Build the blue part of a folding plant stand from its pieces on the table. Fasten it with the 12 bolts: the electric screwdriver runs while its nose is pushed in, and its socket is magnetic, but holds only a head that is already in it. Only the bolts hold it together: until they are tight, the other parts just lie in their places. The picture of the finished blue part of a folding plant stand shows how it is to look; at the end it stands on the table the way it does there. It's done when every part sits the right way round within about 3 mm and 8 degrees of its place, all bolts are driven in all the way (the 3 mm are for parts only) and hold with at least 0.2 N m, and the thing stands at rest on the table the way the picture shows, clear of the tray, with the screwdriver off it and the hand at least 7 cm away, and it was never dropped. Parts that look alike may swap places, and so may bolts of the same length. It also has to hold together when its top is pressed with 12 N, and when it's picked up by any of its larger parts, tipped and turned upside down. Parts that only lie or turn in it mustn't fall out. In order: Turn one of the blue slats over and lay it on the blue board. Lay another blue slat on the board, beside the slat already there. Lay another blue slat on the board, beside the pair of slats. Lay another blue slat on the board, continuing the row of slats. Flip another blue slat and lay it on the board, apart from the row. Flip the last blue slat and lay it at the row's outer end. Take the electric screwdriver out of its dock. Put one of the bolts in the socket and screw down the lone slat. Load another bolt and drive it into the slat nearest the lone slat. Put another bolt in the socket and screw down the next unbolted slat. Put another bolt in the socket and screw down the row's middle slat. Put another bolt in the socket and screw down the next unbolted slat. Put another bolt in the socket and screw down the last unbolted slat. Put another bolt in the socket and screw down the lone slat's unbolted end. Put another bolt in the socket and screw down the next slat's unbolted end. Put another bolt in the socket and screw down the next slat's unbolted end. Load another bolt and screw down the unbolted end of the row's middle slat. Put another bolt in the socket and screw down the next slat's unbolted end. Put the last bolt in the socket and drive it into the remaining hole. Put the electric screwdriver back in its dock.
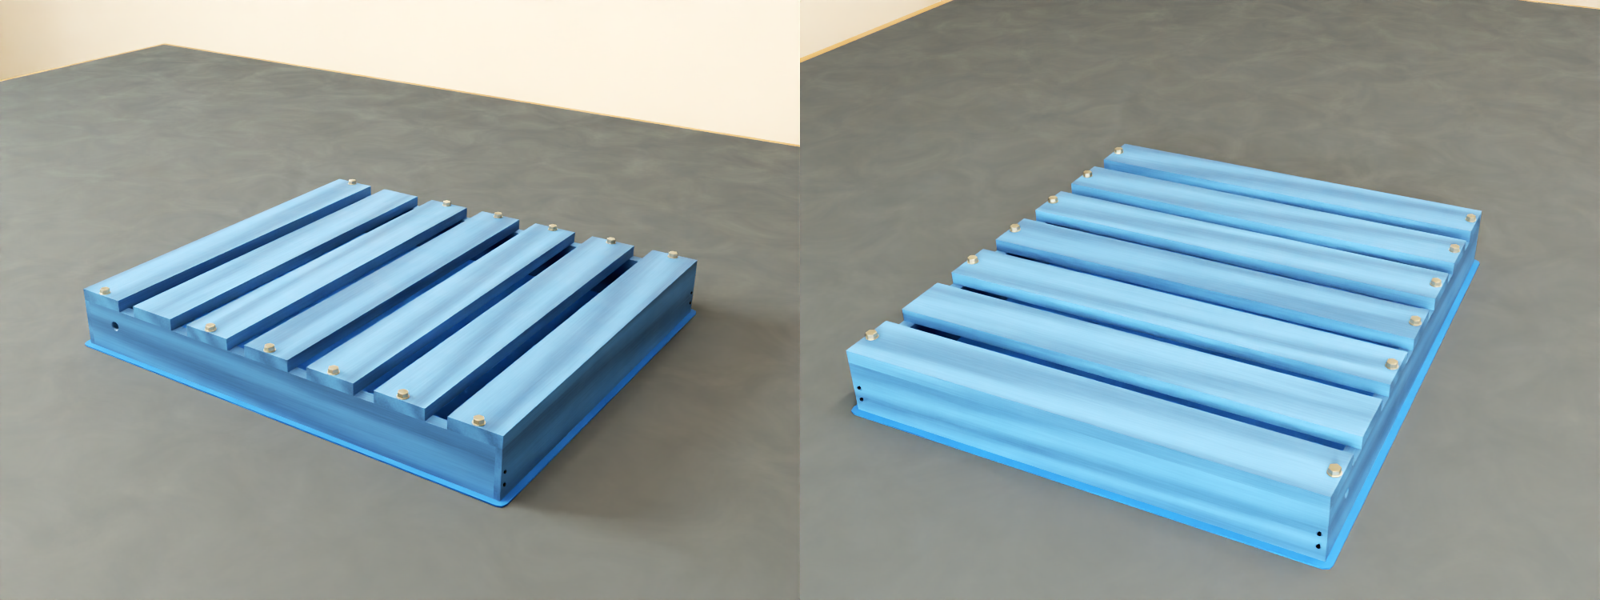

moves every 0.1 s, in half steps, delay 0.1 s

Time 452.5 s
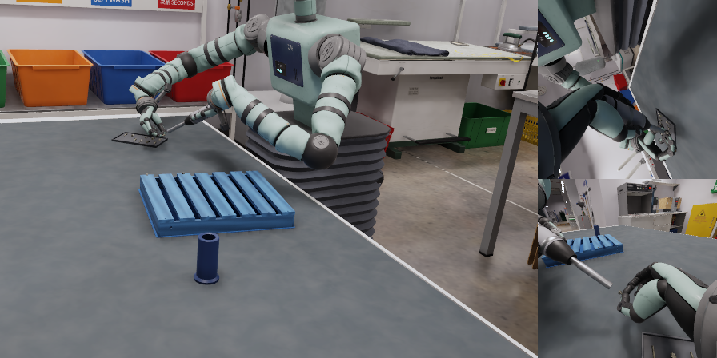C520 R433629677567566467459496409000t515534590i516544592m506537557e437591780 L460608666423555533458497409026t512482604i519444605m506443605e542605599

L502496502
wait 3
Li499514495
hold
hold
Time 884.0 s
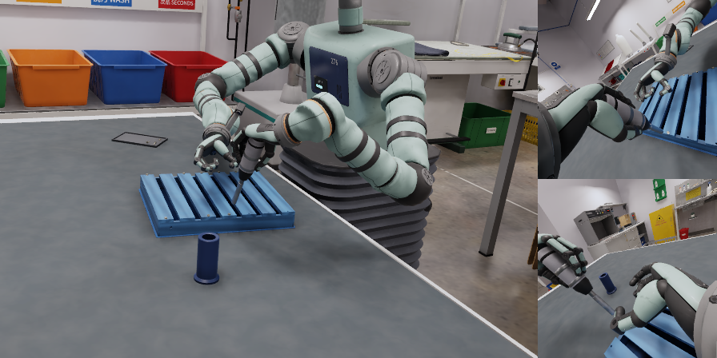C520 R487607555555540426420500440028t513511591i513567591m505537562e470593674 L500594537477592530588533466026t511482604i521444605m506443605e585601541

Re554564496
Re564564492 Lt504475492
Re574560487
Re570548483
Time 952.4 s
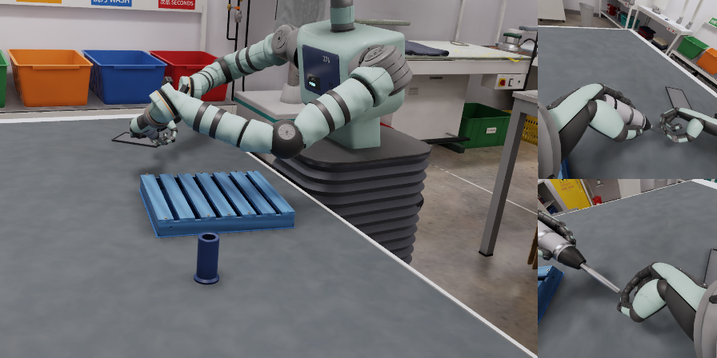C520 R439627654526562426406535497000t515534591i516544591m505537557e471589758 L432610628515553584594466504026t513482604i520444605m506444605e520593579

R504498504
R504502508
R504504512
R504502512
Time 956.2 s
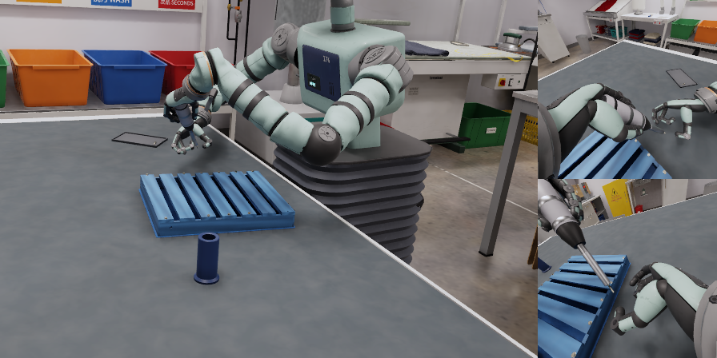C520 R468619618546551427411523460028t513511590i513567591m505536562e470604734 L464590598516582555599486492026t513482604i520445605m506443605e541587551

R555474418488480504500 L574488439476516512500
R555474418488480504500 L576492439476516512500e566496466
R555474418488480504500 L576494439476518512500
R555474418488482504500 L576494441476518512500
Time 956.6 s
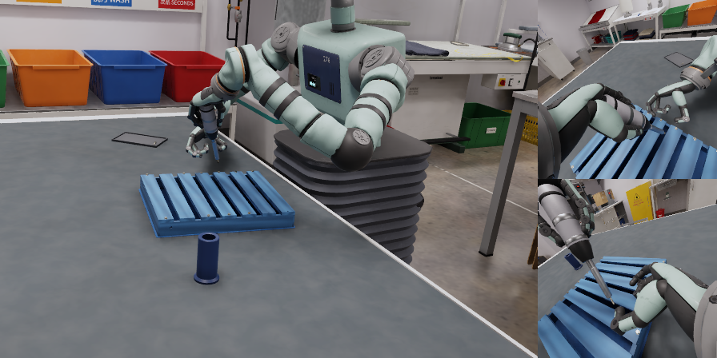C520 R479614602555547431417517446028t513511590i513567591m505536562e468607717 L479590585513591539598493483026t513482604i520445605m506443605e557585543

R555474420488482504500 L576492441476516512500e576494479
R553472422488480506500 L576492439476516512500
R551472422488480506500 L576494439476516512500
R553474420488482504500 L576496439476516512500e582504497
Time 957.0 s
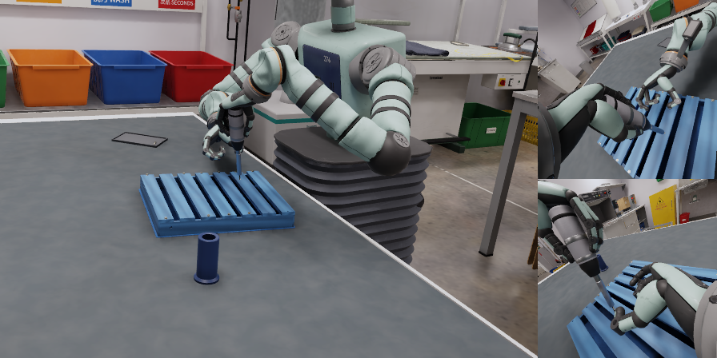C520 R491609584563543436426509433028t513511590i513567591m505536562e469605698 L495590571507598521596499472026t513482604i520445605m506444605e576584539

R551474418488482504500 L576498441476516512500
R549476424490484504500 L568502448478514510500
R542478436490486504500 L554506458482512508500
R528484456492490502500 L536510474488508506500e532522514
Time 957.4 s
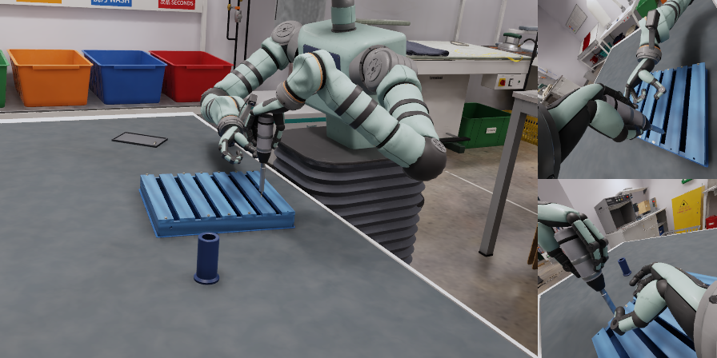C520 R503605566570540442436501423028t513511590i513567591m505536562e472599681 L510592558499600505593503462026t513482604i520445605m506444605e592587541

R516488474496494500500e500476470 L520512486492504502500
R506492490 L508510496
L502506502
hold
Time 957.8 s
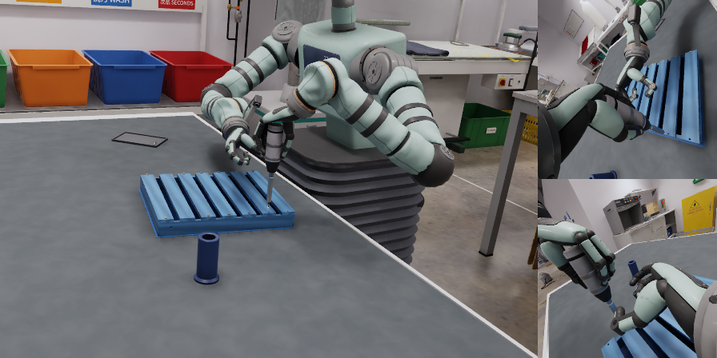C520 R505603562572539443438500422028t513511590i513567591m505536562e472596677 L512595556498600501592502461026t513482604i520445605m506444605e595590543

L502496502
hold
hold
hold
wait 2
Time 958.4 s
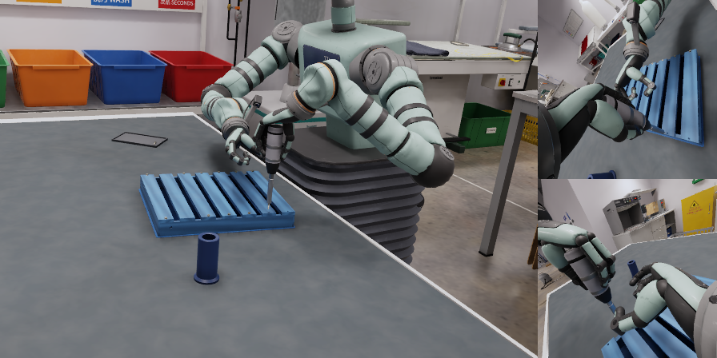C520 R505603563572539443438500422028t513511590i513567591m505536562e472596677 L512595556498600501592502461026t513482604i520445605m506444605e595590543

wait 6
L502498504i498513496
L504502504
L504502504
L504502504
L502500504
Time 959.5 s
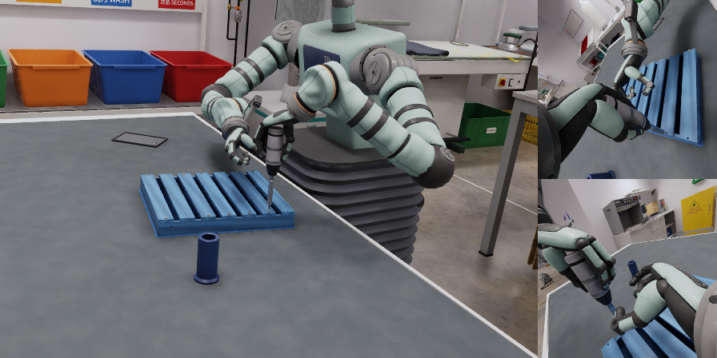C520 R505603563572539443438500422028t513511590i513567591m505536562e472596677 L513596556498600501592502461026t513482604i520444605m506444605e596591544

hold
hold
L502496504
hold
hold
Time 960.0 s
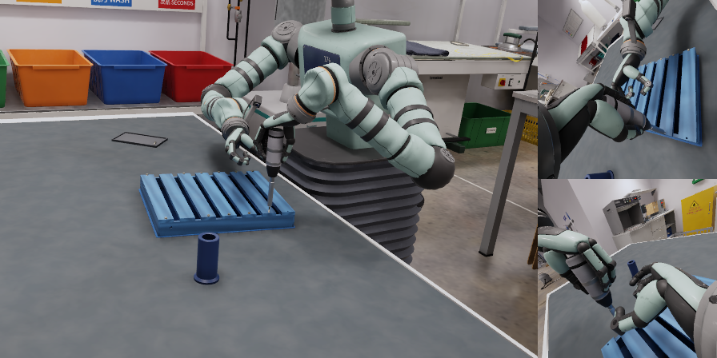C520 R505603563572539443438500422028t513511590i513567591m505536562e472596677 L513597556498600501592502461026t513482604i520444605m506444605e596592544

hold
Lt502474492
hold
L500498504
L500502504
hold
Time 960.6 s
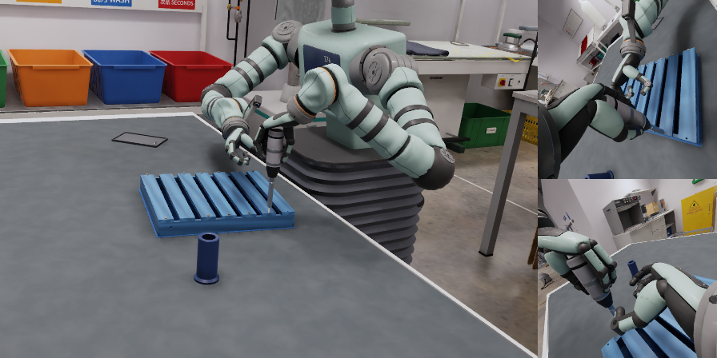C520 R505603563572539443438500422028t513511590i513567591m505536562e472596677 L513598556498600501592502461026t513482604i520444605m506444605e596592545

L502498502
L502496502
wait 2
Lt501474492
hold
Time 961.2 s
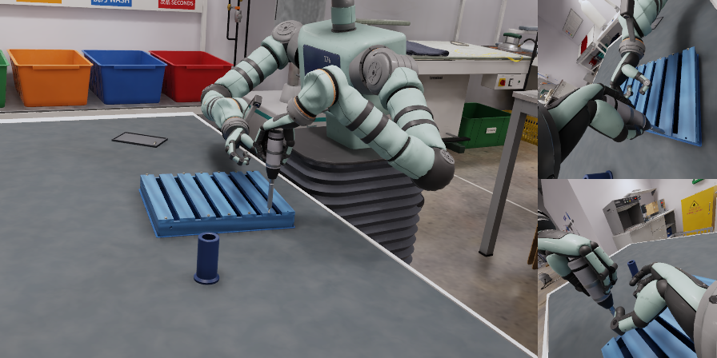C520 R505603563572539443438500422028t513511590i513567591m505536562e472596677 L513598556498600501592502461026t513482604i520444605m506444605e596593545

hold
hold
hold
hold
hold
